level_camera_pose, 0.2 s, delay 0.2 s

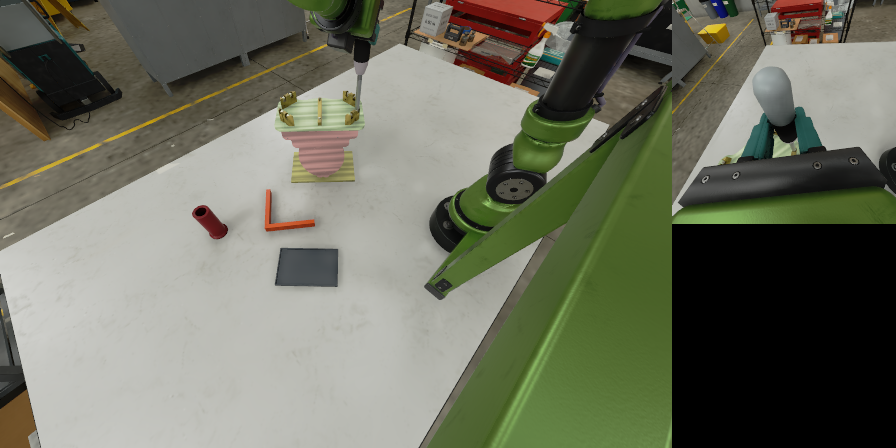R 50 173 517, 36 51 78, 91 0 -42, 32. Camera 1291, 0 86 51, 100 0 0
R512543379536551578591500458032

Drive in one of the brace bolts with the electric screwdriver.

R513544379536550578591500458022
